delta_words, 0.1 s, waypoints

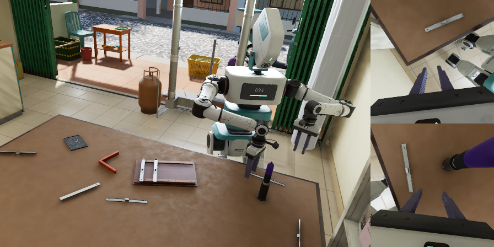R 415 868 1186, -1 100 0, -62 -1 -78, 66. L 698 794 1318, 0 100 1, -78 0 62, 34. Base. Camera 1703, 4 46 89, 100 -9 0

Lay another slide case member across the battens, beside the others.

R right 48 down 5 away 19 ccw 3 L right 0 ccw 1 B500500500
